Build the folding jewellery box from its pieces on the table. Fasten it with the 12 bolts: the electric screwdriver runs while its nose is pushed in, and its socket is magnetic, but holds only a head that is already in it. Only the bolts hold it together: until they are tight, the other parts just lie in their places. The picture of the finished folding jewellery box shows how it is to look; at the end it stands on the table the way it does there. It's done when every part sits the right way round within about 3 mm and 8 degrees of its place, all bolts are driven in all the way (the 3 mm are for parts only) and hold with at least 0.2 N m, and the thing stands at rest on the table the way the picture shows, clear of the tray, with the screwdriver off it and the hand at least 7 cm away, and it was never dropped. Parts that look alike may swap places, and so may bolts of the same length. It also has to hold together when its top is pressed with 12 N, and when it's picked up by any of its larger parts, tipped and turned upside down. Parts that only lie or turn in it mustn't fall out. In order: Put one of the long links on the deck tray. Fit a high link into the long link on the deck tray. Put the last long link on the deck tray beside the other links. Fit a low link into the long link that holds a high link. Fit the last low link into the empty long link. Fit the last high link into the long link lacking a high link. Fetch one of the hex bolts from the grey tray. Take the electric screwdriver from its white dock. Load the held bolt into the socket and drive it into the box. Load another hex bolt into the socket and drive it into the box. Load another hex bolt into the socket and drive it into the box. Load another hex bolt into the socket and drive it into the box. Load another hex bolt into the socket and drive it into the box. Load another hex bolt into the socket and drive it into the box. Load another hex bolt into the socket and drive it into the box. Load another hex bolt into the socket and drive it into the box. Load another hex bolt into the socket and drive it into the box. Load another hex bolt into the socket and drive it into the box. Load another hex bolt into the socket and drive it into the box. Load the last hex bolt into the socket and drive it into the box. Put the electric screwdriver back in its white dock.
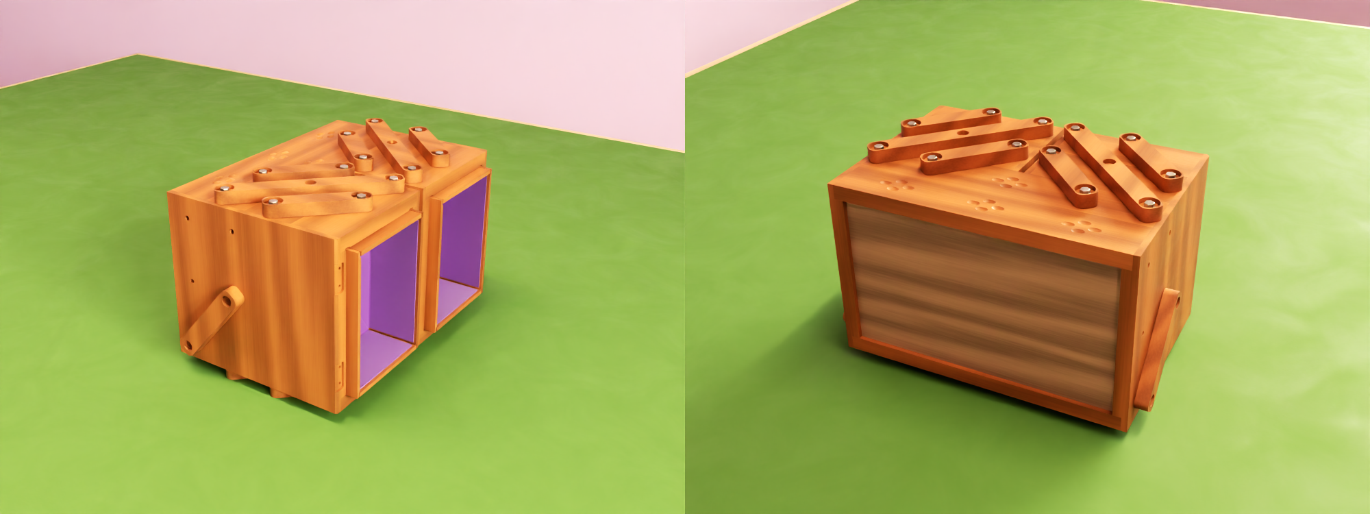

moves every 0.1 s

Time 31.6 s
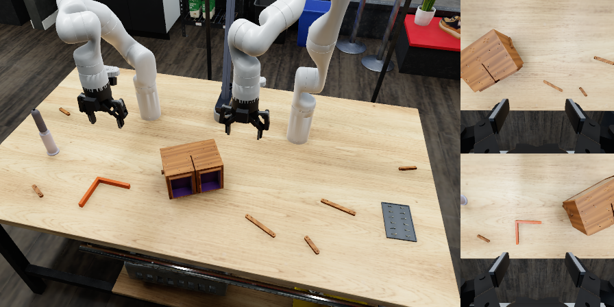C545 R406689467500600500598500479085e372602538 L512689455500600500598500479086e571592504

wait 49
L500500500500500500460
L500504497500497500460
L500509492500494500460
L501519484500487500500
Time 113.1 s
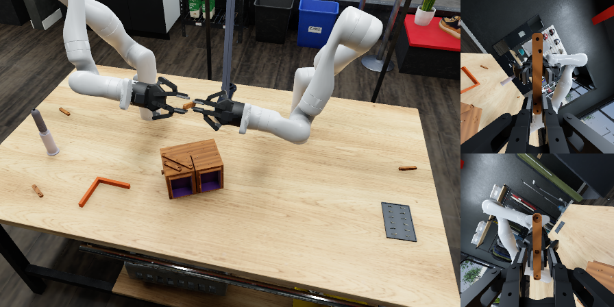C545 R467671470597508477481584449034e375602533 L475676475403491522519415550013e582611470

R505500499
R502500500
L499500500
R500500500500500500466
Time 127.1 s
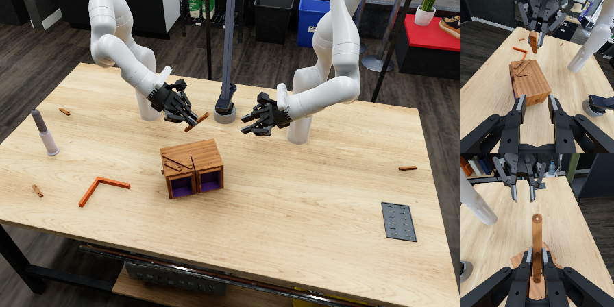C545 R473690471571569485478502402013e397592546 L516692470420557517506479598036e582591510

R508524501484480523500e519499493 L546518499496500481500
R507523501487479521500 L548518500496500482500
R507522501489479520500e523501488 L548519499497500482500
R508522502490479519500 L548519497497500483500
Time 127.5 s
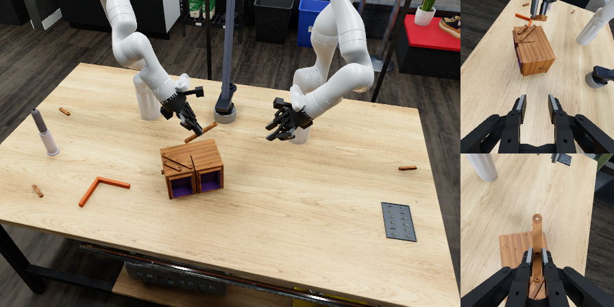C545 R476699471552585490514480403013e405592541 L536700470437576513500483599036e581589519

R508522502491478518500 L547518497497500484500
R507523501492477518500 L547518497497500484500
R507525501494476519500 L547517497497500485500
R507525502495474520500 L547517497497500486500
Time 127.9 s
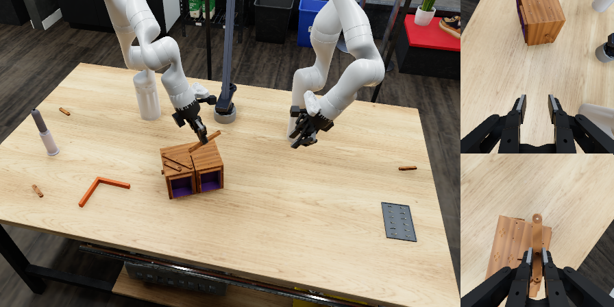C545 R480709472530595495553478418013e413595533 L557708470454588510496487599036e580588522

R505528503497471521500 L548517498497500486500
R503529502498469521500 L549518498497500486500
R501527502500473518500 L551518498497500487500
R501519502501481513500e526514482 L552518498498500488500
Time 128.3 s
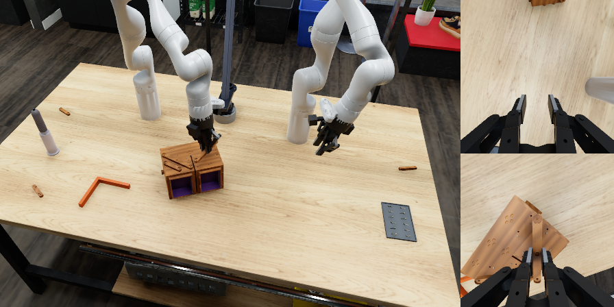C545 R482720472505600499585495447013e426602520 L578716469471596506494492599036e581588522

R499511502501489508500 L551518498498500489500
L550518497498499490500
L549518498498500491500
R500500500 L550518498498500491500
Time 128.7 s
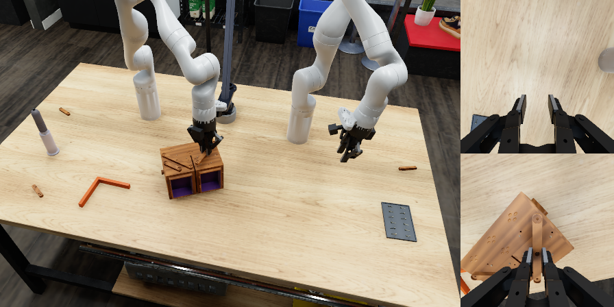C545 R481722472500600500588500453013e430604518 L600723469484599503493495600036e585590517

R500500500 L550518498498500492500
L550518498499500493500
L550518498499500494500
L551518497499499495500
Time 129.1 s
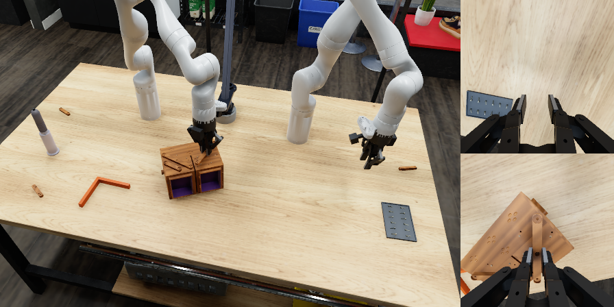C545 R481722472500600500588500453013e430604518 L622731468493600502492498600036e593593509

L550518497499499496500
L550518497499500496500
L550517498499500496500
L550517498499500497500
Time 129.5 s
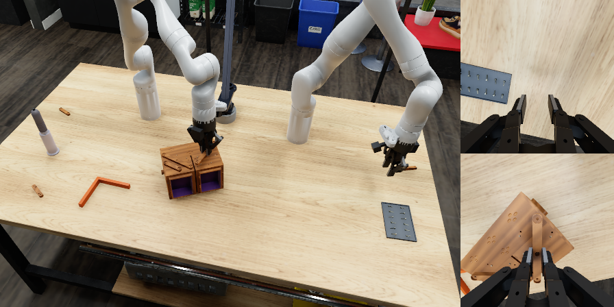C545 R481722472500600500588500453013e430604518 L644739467498600501492499600036e605598501

L549517498499500498500
L550517499
L551517499
L551517499500500499500
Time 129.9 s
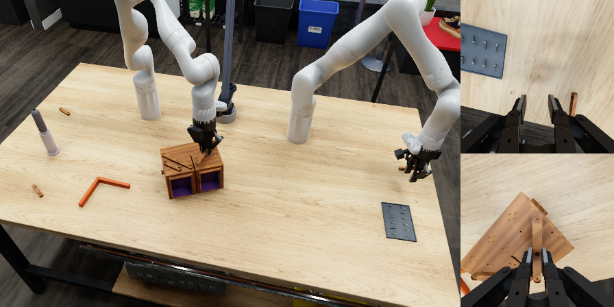C545 R481722472500600500588500453013e430604518 L666747467499600500492500600036e621607497

L548516498
L545516499
L534514499
L522509499
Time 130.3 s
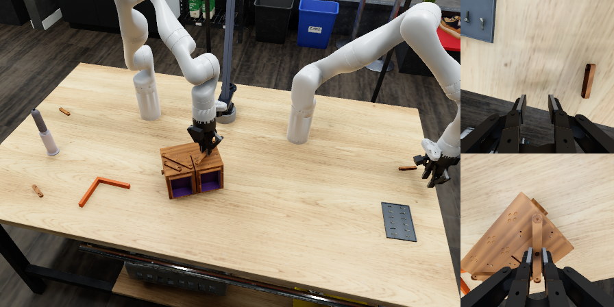C545 R481722472500600500588500453013e430604518 L683753467499600500492500600036e634617494

L511504499
L504501500
hold
hold
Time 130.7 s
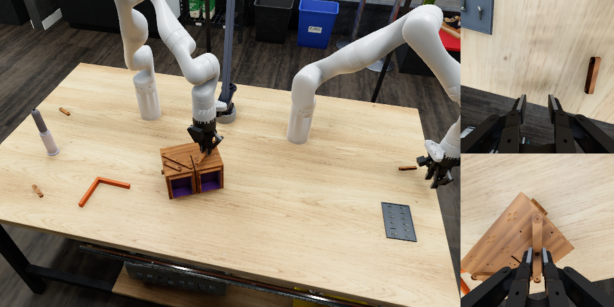C545 R481722472500600500588500453013e430604518 L685753467500600500492500600036e636619494

hold
L500500500
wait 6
L500500501
R500503500 L499500505
R500506500 L499500511
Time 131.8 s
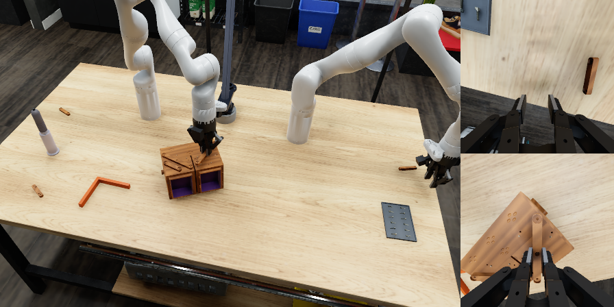C545 R482723472500600500588500453013e430604518 L684753468500600500492500600036e636618495

R500507501 L498500521500499499500e497493508
R500506501 L497500529
R500505501 L496501538
R500504500 L496502541
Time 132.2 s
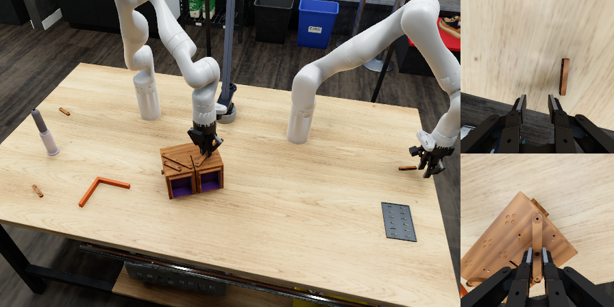C545 R481725473500600500588500453013e431605517 L683754482501600500491500600036e635615501

R501502500 L495507536
R500502500 L495511526500499500500
R500504499 L497512515
R500505499500500500500 L499510506
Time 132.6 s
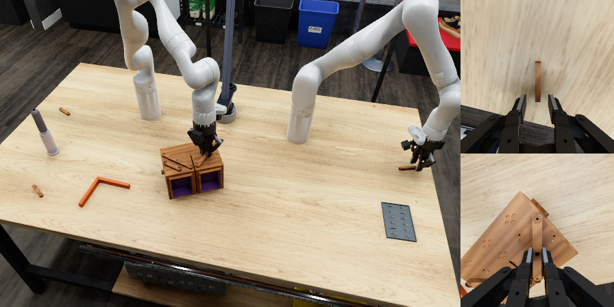C545 R481726473500600500588500453013e431605516 L681758491501600500490500599036e637614507

L500506501
L501502500500500500500
L501500500500500500464
L500500500
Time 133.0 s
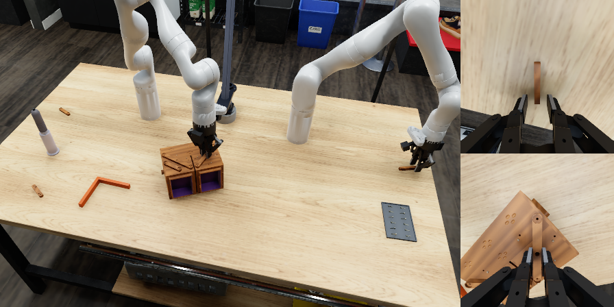C545 R481726473500600501588500453013e431605516 L681759492501600500490500599022e639615507

hold
hold
hold
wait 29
R501503499500500499515
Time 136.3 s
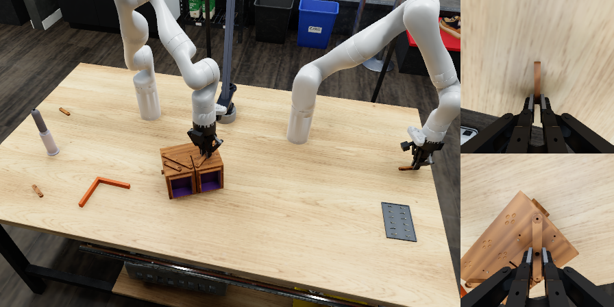C545 R481726473500600501588500453013e431605516 L681759492501600500490500599009e638615507

R501503499500500499504
hold
R500498501 L499495500
R501491501499500500514 L498488500
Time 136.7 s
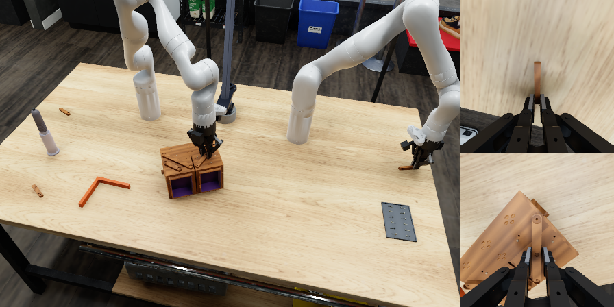C545 R481726473501600501588500453017e431605516 L681758492501600500490500599009e638614507

R499479501499499499500 L490479498500494502500
R496470500498497498500 L478474495501487504500
R490463500495495496500 L467476494502481505500e471484489
R486458502493492493500 L461483494503478506500
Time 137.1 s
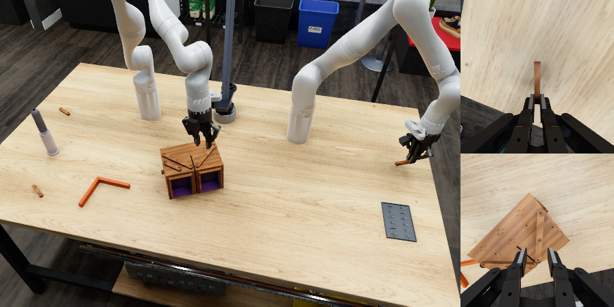C545 R479712473506600495591493459034e425600524 L670748489495600501469497595009e629608506

R484456503492491491500 L458488495504477506500
R482456502492491492500 L459487494504477506500
R483457502491492492500 L460488494504478506500
R484458503491494491500 L462489494504478506500
